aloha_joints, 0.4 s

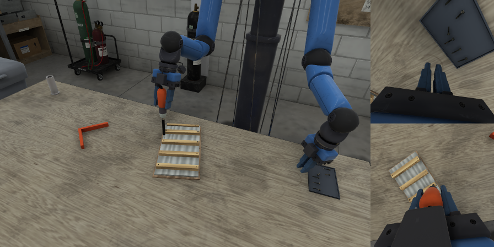R joints 1 12 103 -1 -94 0, 573 -226 206, 34 -3 -94, -3 -100 2, 39. L joints 18 18 67 12 -91 -64, 519 306 56, -2 -22 -98, 72 68 -16, 12. Torso joints 762. Base. Camera 1239 183 665, -74 -35 -58, -43 90 1
[0.309, 0.323, 1.177, 0.210, -1.580, -1.119, 0.12, 0.013, 0.207, 1.791, -0.022, -1.643, 0.005, 0.41, 0.762, 0.000, 0.000, 0.000]

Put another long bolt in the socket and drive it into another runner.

[0.301, 0.330, 1.166, 0.053, -1.524, -1.648, 0.12, 0.012, 0.206, 1.794, -0.022, -1.644, 0.006, 0.01, 0.762, 0.000, 0.000, 0.000]
